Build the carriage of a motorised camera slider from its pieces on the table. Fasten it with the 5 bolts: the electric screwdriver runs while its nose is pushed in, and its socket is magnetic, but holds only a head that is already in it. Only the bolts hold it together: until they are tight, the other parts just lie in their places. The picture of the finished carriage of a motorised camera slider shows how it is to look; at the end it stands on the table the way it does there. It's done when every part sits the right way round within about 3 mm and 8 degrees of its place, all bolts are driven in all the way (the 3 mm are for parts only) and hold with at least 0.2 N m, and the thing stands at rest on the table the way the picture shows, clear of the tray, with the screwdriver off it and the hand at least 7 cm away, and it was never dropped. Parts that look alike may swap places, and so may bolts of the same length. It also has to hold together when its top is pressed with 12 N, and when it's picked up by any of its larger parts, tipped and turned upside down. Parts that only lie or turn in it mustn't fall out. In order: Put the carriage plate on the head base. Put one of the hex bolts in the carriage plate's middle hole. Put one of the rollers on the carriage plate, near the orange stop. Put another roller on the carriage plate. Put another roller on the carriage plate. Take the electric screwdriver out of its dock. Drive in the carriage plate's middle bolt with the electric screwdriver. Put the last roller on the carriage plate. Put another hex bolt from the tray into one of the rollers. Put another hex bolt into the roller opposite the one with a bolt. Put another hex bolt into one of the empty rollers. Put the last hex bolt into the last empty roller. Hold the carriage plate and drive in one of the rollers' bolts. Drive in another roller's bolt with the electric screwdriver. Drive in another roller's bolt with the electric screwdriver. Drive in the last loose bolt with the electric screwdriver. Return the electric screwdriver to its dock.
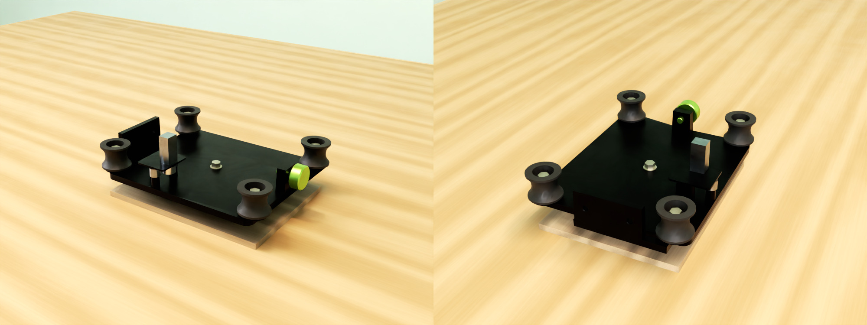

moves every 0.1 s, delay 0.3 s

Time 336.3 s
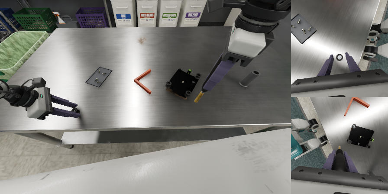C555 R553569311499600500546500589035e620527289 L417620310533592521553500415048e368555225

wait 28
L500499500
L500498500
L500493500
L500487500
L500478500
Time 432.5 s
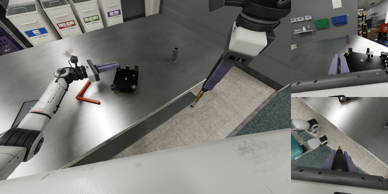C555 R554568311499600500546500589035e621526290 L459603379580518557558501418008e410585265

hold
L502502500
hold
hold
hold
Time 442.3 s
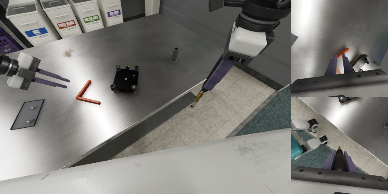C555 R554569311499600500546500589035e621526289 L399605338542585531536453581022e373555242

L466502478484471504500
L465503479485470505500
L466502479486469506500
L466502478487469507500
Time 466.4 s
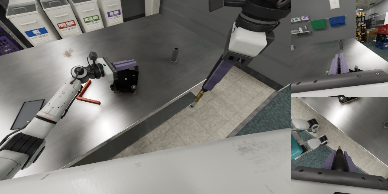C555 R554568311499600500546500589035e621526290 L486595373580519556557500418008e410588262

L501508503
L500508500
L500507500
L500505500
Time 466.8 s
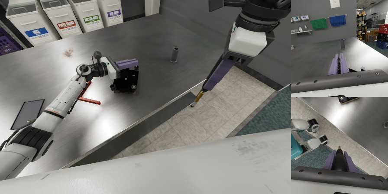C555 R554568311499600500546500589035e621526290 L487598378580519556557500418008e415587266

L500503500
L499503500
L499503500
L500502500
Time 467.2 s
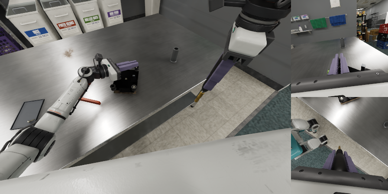C555 R554568311499600500546500589035e621526290 L487601378580519556557500418008e417588266

hold
hold
hold
hold
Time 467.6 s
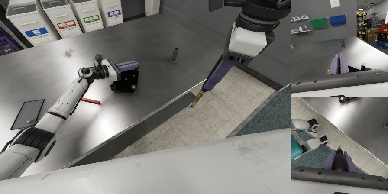C555 R554568311499600500546500589035e621526290 L487601378580519556557500418008e417588266

hold
hold
hold
hold
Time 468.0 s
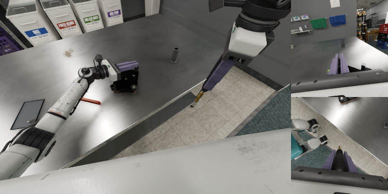C555 R554568311499600500546500589035e621526290 L487601378580519557557500418008e417588266

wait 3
L500502501
hold
L499502500
L499499499
L500499498
L501500498
L502500499
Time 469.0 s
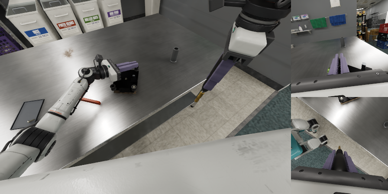C555 R554568311499600500546500589035e621526289 L487602378580519556558500418008e417588266

hold
L501500501
L500500502
L499500502
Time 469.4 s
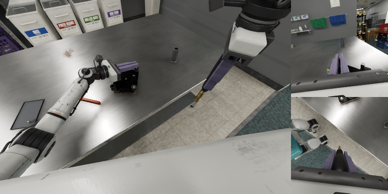C555 R554568311499600500546500589035e621526290 L487602378580519556557500418008e417588266

hold
L500500499
hold
hold
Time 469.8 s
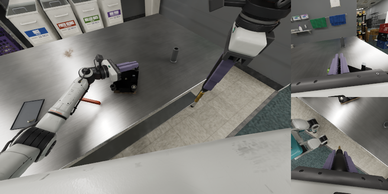C555 R554568311499600500546500589035e621526290 L487602378580519556557500418008e417588266

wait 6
L499500499
L499499498
L498499498
L497500498
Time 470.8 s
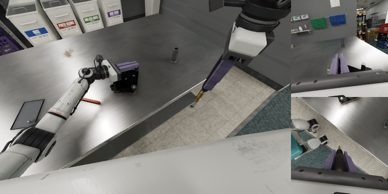C555 R554569311499600500546500589035e621526290 L487602378580519556557500418008e417588266

hold
L498501498
hold
hold
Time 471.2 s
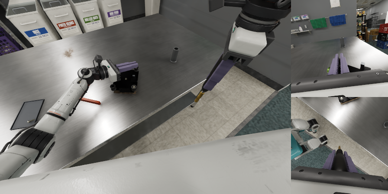C555 R554569311499600500546500589035e621526289 L486602377580519557558500418008e416589265

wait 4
L499501499
L502501500
L504501500
L504500499
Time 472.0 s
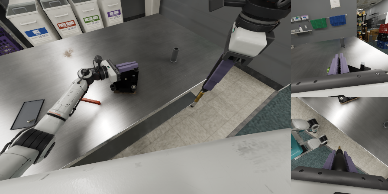C555 R554569311499600500546500589035e621526289 L486602377580519557558501418008e416589265

L502500498
hold
L501500499500501500500
L501500499
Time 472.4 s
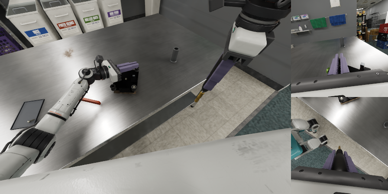C555 R554569311499600500546500589035e621526290 L488602377580519557558500418008e417589265

hold
hold
hold
hold
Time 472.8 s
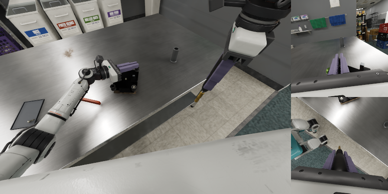C555 R554569311499600500546500589035e621526290 L488602377580519556557501418008e417589265

L500500500
L499500502
L498501503
L498502503
L499502501
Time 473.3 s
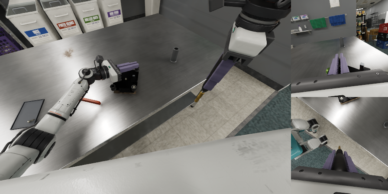C555 R554568311499600500546500589035e621526290 L488602377581519556557501418008e417589265

L500502500
L500503500
hold
L500502500
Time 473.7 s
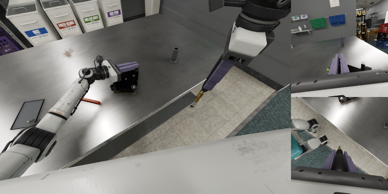C555 R554568311499600500546500589035e621526290 L487603378581519556557500418008e417588266

hold
hold
hold
hold
hold
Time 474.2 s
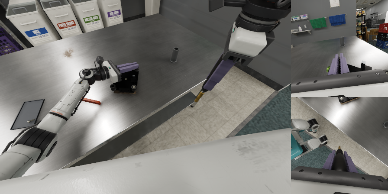C555 R554568311499600500546500589035e621526290 L487603378581519556557501418008e418589266

hold
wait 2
L500502501
hold
L501502501
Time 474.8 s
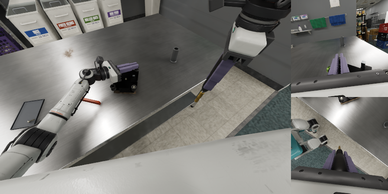C555 R554568311499600500546500589035e621526290 L487603378580519556557501418008e418589266

hold
L501502500
L501502499
hold
L500502499
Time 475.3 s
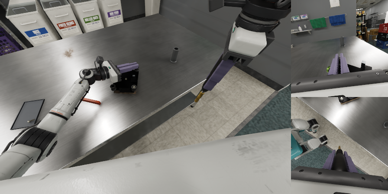C555 R554568311499600500546500589035e621526290 L487604378581519556557500418008e418589266

L499502500
hold
L499502501
hold
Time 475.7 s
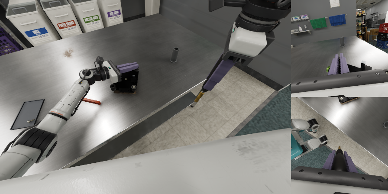C555 R554568311499600500546500589035e621526290 L487603378581519556557501418008e418589266

L500502502
hold
hold
hold
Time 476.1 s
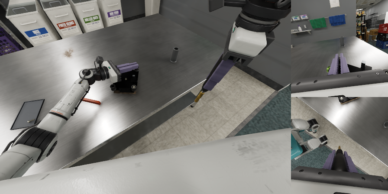C555 R554568311499600500546500589035e621526290 L487603378581519556557500418008e418589266

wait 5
L500502501
hold
L500501500500499500514
L500501500500500500510
hold
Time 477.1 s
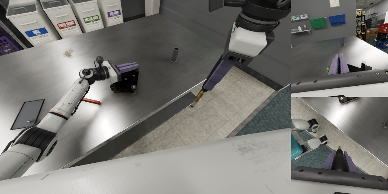C555 R554568312499600500546500589035e621526290 L487604378581519556557500418008e418588266

L500501500500500501500
hold
hold
hold
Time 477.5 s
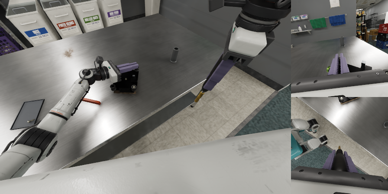C555 R554568311499600500546500589035e621526290 L487603378581519556557500418008e418589266

hold
hold
hold
hold
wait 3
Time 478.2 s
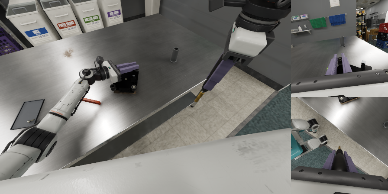C555 R554568311499600500546500589035e621526290 L487604378580519556557501418018e418589266

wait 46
L500500500
L500498500
L499494499499500500500
L497488498498499499500
L491485494493498498500
L483487489486496498500
L473491483479494496500
L465498477472492495504
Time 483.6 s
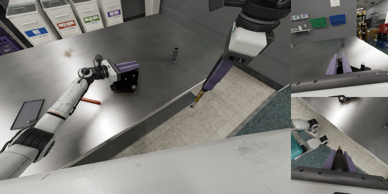C555 R554568311499600500546500589035e621526289 L486600377580520556558498419018e414587265

L461502474469490494500
L459503472468488494500
L458505471468487494500
L458505471468485494500
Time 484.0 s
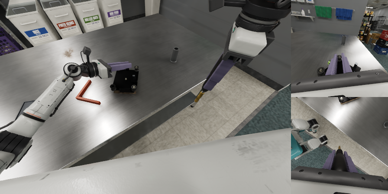C555 R554569311499600500546500589035e621526289 L475598370576533556564472428018e401582261

L458504471469484495500
L458504471470483496500
L458504471470481496500
L458504472471479497500
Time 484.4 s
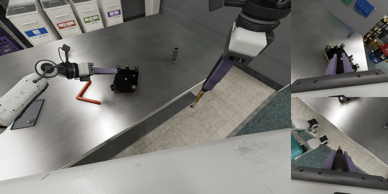C555 R554569311499600500546500589035e621526290 L457600358569551551571440464022e386573252

L458503472472478498500
L458503471473477498500
L457504471475476499500
L457505471476475500504
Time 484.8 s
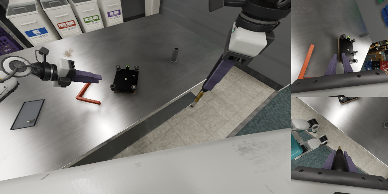C555 R554569311499600500546500589035e621526290 L439602345559568544570430515022e376563244

L457504472477474501500
L457503472478473501500
L457503471479472502500
L456503470480471503500
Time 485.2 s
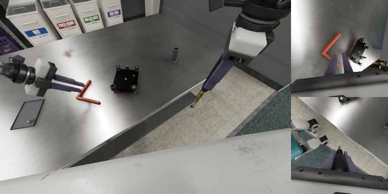C555 R554568311499600500546500589035e621526290 L420604332546582534554443563022e371555235

L456502471481470504500
L456502471483469505500
L457503471484469506500
L457502471486469507500
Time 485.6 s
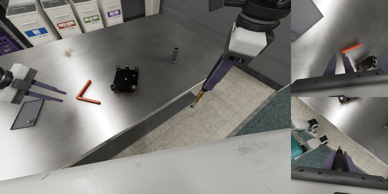C555 R554568311499600500546500589035e621526290 L399605316530593522515472595026e367547227

L457502472487469508500
L457503472488469508500
L463506476491473508500
L471510480493479507500
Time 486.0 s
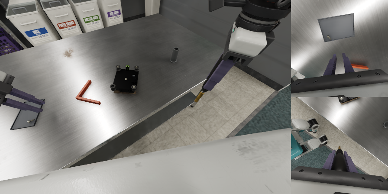C555 R554569311499600500546500589035e621526290 L380606303514598511470494595026e366542221

L481513487495487504500
L491513493498494502500
L497510498499498501500
hold
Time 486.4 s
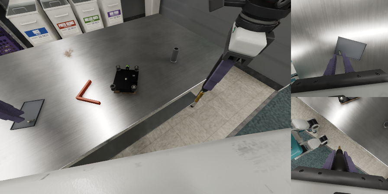C555 R554568311499600500546500589035e621526290 L366609293501600501438500578026e366541218

L500502500
hold
hold
hold
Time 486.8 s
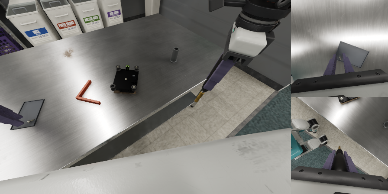C555 R554569311499600500546500589035e621526290 L364612292500600499435501576026e366541218

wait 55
L500500500500500500503
L500501500
L500502500500500500493
L500506500
L499510499
L499512499
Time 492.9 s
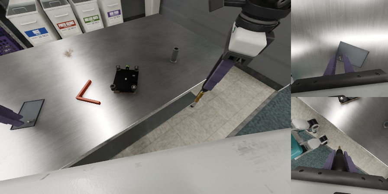C555 R554568311499600500546500589035e621526290 L364613292500600499435501576026e366541218

L500511500
L500508501
L500505500
hold
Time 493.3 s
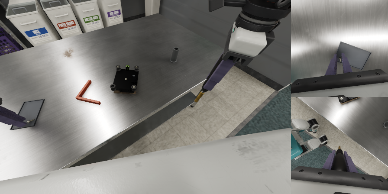C555 R554568311499600500546500589035e621526290 L364617292500600499435501576019e366542218

L500501500
hold
L500500500500501500500
hold
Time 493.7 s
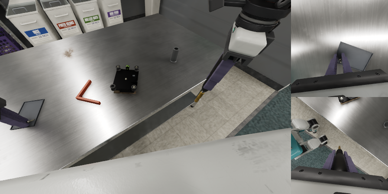C555 R554568311499600500546500589035e621526290 L364619292500600499435501576019e366543218

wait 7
L500500500500500500482
hold
hold
hold
hold
hold
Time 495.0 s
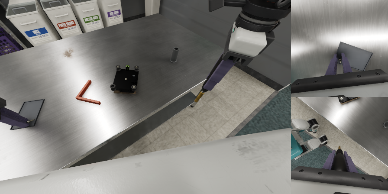C555 R554568311499600500546500589035e621526290 L364619292500600499436501577019e366543218

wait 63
L500499500
L500496500
L501490500501501500500
L504486502502504499500
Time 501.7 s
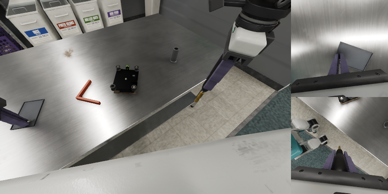C555 R554568311499600500546500589035e621526290 L364619292500600499436501577008e366543218

L510484505504509498500
L517485510507515497500
L524488514510522496500
L528492517512527496500
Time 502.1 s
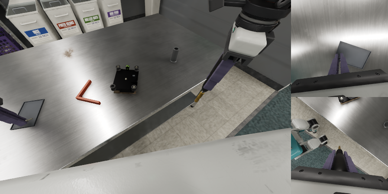C555 R554568311499600500546500589035e621526290 L365615292501600501438500578008e366542217

L531494518514529496500
L532495518515529496500
L532494518516529498500
L532494519517528499500
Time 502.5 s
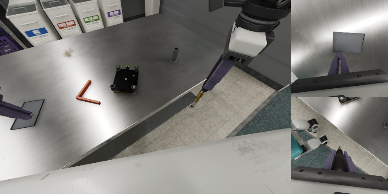C555 R554569311499600500546500589035e621526290 L374610298507599513465490593008e366539215

L532494518518527500500
L532494517519527501500
L532494517520527503500
L532493518521526504500
